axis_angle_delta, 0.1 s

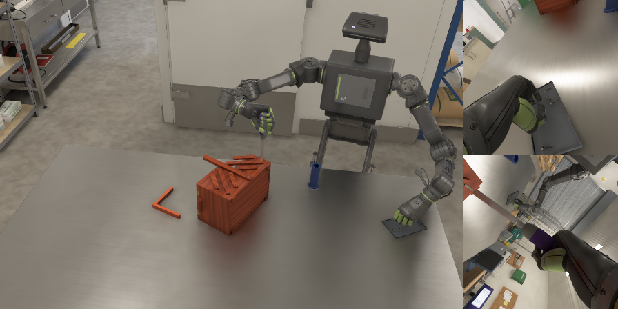R 617 -241 1139, 76 64 -13, -65 75 -10, 0, tips 35 64 103, 20 37 69, 6 35 69, -9 32 64, -21 38 55. L 527 298 783, -7 -7 -99, -69 72 0, 0, tips 17 -36 107, 19 -58 107, 6 -44 74, -10 -40 66, -21 -39 60. Base. Camera 1996 96 2090, -76 -27 -60, -34 94 1

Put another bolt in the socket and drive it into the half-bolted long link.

right position: -0.1 0.0 -0.1; rotation: -0.67 0.73 -0.09 0.3; thumb: -0.1 0.2 -0.1; index: 0.1 0.8 -1.1; middle: 0.0 0.8 -1.0; ring: -0.1 1.1 -1.1; little: 0.0 0.0 -0.1
left position: 0.0 0.0 0.0; gripper: 0.0; thumb: 0.0 0.0 0.0; index: 0.0 0.0 0.0; middle: 0.0 0.0 0.0; ring: 0.0 0.0 0.0; little: 0.0 0.0 0.0
base: 0.0 0.0 0.0
